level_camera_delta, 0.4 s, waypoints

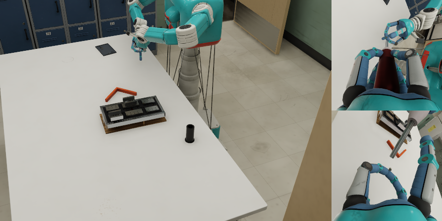R -159 1099 2007, -2 46 -89, -100 8 6, 0, tips 0 -5 111, 84 0 117, 0 4 111, -84 0 118. L -133 997 1904, -13 68 72, -37 -70 61, 26, tips 0 21 122, 20 0 122, 0 -19 122, -19 0 122. Base. Camera 1233, 0 61 79, 100 -1 0

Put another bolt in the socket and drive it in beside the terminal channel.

R505499496498495509500t500503498i500500500m500495497r500500500 L500500500500500500485t500474484i461494468m501540467r537494472 B500500500
